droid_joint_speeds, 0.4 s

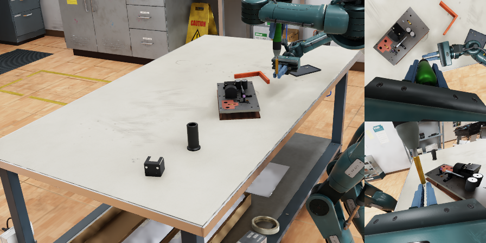R joints 38 49 -70 92 -32 47 -105, 409 -70 109, 0 98 -20, 100 0 1, 8. L joints 94 10 -83 101 -98 90 -115, 415 -61 282, 22 -11 -97, -44 -90 0, 34. Torso joints 411. Base. Camera -280 1661 776, 51 -75 -42, -84 -53 -7

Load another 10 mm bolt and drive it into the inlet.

[0.00, 0.01, 0.01, 0.00, 0.00, 0.01, 0.00, 0.85, 0.01, 0.00, 0.01, 0.00, 0.01, 0.00, 0.00, 1.00, 0.000, 0.000, 0.000, 0.000]
